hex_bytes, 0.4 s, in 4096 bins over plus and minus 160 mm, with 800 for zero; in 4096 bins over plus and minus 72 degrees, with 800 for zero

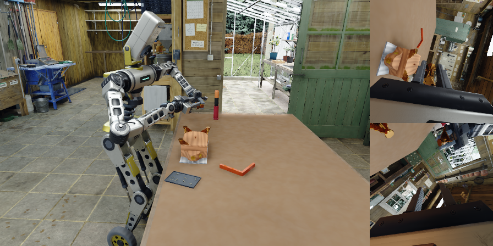R 57 356 1410, 70 1 71, -65 -39 65, 42. L 114 433 1615, 34 19 -92, 5 -98 -19, 27. Base. Camera 646, 0 32 95, 100 0 0

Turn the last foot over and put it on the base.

8008008008008008009EB622A8DBB27A448474AFFF800800800
